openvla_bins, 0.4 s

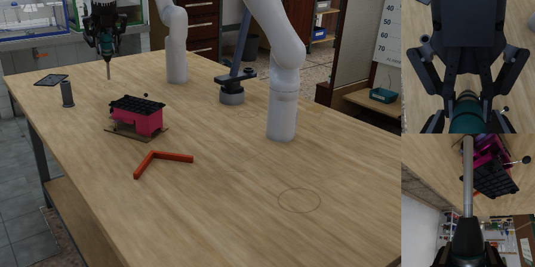R -312 -282 1269, 28 82 -50, 95 -15 29, 36. L -305 -305 1236, -12 67 73, 94 -15 29, 57. Camera 586, 0 -89 -46

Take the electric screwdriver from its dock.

128 128 128 128 128 128 78 128 128 128 128 128 128 44
